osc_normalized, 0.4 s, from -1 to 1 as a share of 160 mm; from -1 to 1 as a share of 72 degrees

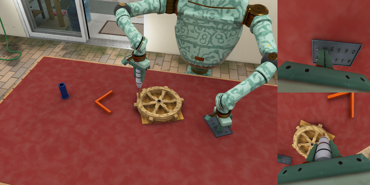R 529 -251 199, 1 0 -100, -35 -94 0, 37. L 553 216 16, -6 9 -99, -86 -52 0, 1. Base. Camera 1419 131 985, -67 -29 -68, -39 92 -1

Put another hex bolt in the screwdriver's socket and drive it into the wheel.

[-0.023, -0.020, -0.006, 0.000, 0.000, 0.000, 0.51, 0.000, 0.000, 0.000, 0.000, 0.000, 0.000, 1.00, 0.000, 0.000, 0.000]
